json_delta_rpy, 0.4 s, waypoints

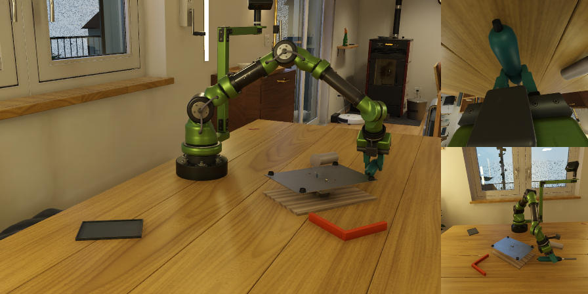R 511 216 801, 0 49 -87, -100 0 0, 30. Camera 716 -1305 1244, -43 87 -26, 90 45 1

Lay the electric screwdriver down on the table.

{"arm": {"position": {"x": -0.2, "y": 0.1, "z": -14.2}, "grip": 0.00}}
